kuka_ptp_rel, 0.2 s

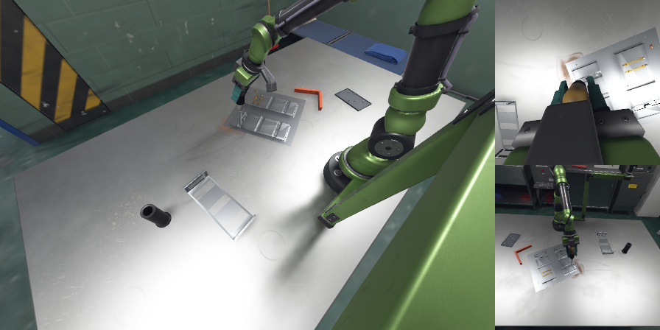R joints -15 16 0 109 -8 36 -11, 453 124 154, 39 12 -91, 27 -96 -1, 37. Camera 31 455 531, 39 -35 -85, -66 -75 0

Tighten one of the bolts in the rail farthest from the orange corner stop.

PTP_REL {A1 0.07, A2 0.17, A3 0.02, A4 0.17, A5 0.16, A6 -0.39, A7 0.01}
GRIP(27.5)
